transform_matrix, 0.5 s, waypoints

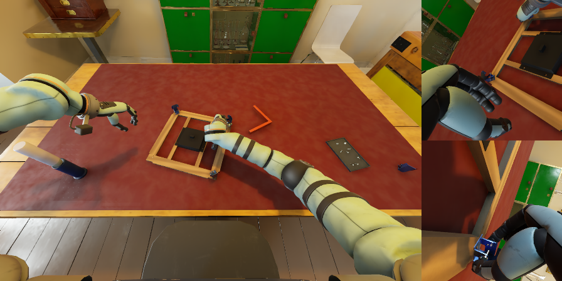R 617 -84 21, 41 -70 -58, 86 51 0, 12, tips 12 22 104, 12 56 106, 6 38 53. L 471 275 172, 0 0 -100, -82 57 0, 19, tips 13 -23 105, 18 -55 105, 4 -56 105. Base. Head 0 46. Camera 169 2 540, 55 0 -84, 0 -100 0
right matrix: -0.297 0.862 0.410 0.617 0.498 0.507 -0.704 -0.084 -0.814 -0.005 -0.580 0.021; gripper: 0.012; thumb: 0.012 0.022 0.104; index: 0.012 0.056 0.106; middle: 0.006 0.038 0.053
left matrix: -0.569 -0.822 -0.002 0.471 -0.822 0.569 -0.003 0.275 0.004 0.000 -1.000 0.172; gripper: 0.019; thumb: 0.013 -0.023 0.105; index: 0.018 -0.055 0.105; middle: 0.004 -0.056 0.105
base: 0.000 0.000 0.000
head: -0.002 0.802

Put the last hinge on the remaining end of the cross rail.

right matrix: -0.297 0.862 0.410 0.617 0.498 0.507 -0.704 -0.084 -0.815 -0.005 -0.580 0.022; gripper: 0.024; thumb: 0.012 0.014 0.104; index: 0.012 0.064 0.106; middle: 0.006 0.037 0.060
left matrix: -0.569 -0.822 -0.002 0.471 -0.822 0.569 -0.003 0.275 0.004 0.000 -1.000 0.171; thumb: 0.013 -0.024 0.105
head: -0.004 0.802
